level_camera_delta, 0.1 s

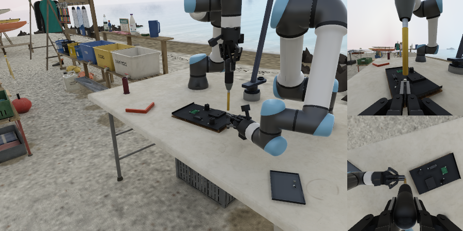R 217 259 1051, 0 100 0, -39 0 92, 36. L 225 493 1032, -39 0 92, 92 0 39, 3. Camera 590, -2 41 91, 100 6 0

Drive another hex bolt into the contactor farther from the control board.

R501501499500500500485 L500500500500500500501
